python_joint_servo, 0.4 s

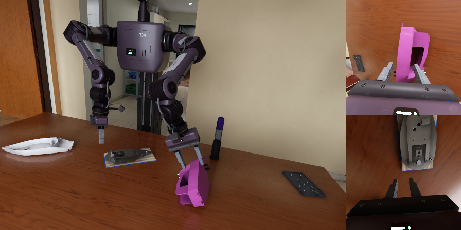R joints 91 -4 -129 69 -54 14 -141, 505 15 81, 0 -1 -100, 79 62 0, 30. L joints 85 28 -124 46 -73 -3 -63, 582 443 112, -5 45 -89, 7 -89 -46, 57. Torso joints 790. Base. Camera 1187 507 493, -92 -23 -32, -27 96 8
right.servo_j([1.594, -0.067, -2.248, 1.199, -0.938, 0.243, -2.465])
right.gripper.move(0.030)
left.servo_j([1.487, 0.497, -2.161, 0.799, -1.276, -0.054, -1.103])
left.gripper.move(0.057)
torso.move(0.790)
base.move(0.000, 0.000, 0.000)

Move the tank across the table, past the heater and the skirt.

left.servo_j([1.429, 0.474, -2.173, 0.713, -1.225, -0.035, -1.137])
